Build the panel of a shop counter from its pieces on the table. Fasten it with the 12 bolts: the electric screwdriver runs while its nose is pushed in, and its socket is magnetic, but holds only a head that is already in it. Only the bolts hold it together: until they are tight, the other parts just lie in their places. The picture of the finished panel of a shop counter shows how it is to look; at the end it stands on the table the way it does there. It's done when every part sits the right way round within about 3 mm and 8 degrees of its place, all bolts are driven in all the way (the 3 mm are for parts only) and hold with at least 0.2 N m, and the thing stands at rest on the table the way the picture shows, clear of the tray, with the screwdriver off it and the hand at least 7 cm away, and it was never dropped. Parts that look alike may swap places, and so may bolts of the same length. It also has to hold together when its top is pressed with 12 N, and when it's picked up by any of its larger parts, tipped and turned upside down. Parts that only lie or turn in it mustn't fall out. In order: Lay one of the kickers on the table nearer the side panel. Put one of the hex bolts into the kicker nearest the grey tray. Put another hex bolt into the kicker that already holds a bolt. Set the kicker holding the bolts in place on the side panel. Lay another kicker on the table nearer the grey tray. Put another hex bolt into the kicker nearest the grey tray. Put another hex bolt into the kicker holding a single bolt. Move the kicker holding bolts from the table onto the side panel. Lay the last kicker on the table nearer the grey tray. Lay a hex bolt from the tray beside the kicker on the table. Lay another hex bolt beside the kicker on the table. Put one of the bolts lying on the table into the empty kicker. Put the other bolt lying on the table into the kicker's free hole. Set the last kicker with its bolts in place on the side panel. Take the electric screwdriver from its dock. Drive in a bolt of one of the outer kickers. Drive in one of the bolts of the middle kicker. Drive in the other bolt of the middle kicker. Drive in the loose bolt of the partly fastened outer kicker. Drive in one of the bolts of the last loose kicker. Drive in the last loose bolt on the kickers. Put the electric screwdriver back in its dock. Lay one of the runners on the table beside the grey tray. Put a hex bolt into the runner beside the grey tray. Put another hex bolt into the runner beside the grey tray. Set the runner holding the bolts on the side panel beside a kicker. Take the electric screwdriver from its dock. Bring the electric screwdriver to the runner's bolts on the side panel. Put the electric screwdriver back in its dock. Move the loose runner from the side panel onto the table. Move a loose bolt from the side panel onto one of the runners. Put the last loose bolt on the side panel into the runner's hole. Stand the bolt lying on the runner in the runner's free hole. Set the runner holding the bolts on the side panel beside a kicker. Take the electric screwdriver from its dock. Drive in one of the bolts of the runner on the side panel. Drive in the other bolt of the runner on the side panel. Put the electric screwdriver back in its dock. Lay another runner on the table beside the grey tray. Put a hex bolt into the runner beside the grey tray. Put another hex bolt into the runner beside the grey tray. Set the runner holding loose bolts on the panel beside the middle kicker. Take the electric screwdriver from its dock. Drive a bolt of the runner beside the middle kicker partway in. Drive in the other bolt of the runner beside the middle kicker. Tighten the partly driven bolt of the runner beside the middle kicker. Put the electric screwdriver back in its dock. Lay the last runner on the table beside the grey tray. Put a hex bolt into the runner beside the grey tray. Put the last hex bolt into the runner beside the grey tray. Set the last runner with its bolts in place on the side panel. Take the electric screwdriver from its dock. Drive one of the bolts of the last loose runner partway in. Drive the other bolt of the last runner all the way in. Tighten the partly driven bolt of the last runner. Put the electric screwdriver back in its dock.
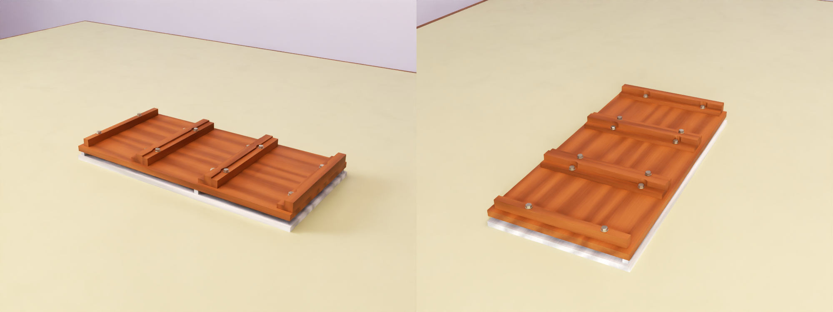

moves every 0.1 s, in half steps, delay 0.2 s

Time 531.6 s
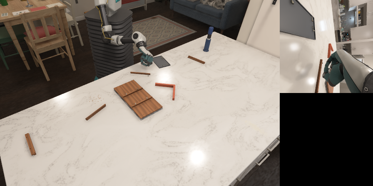C542 R508698541477580444584487447000t517539606i519552608m506543571r490541564l479539558e436680623

R535496519521524479500
R535498519521526479500
R536498521521526479500
R538500520521526479500
R539498522522524481500
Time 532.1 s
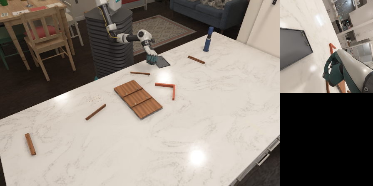C542 R517699546483592465568486428000t517539606i519552608m506543571r490541564l479539558e447677625

R537498523520524482500
R537498523521524479500
R532502522520524482500
R528500518518522483500
R523498516514518487500
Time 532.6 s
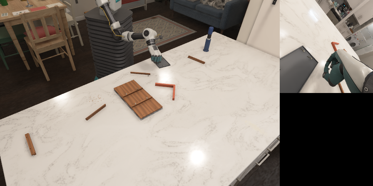C542 R527700551494599485549490413000t517539606i519552608m506543571r490541564l479539558e456674626

R514498511509512491500
R508494507506506495500
hold
hold
hold
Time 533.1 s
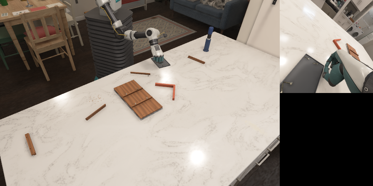C542 R532700554501600496538496408000t517539606i519552608m506543571r490541564l479539558e459672626

hold
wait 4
B503505500
B511517500
B519529499
B523534499
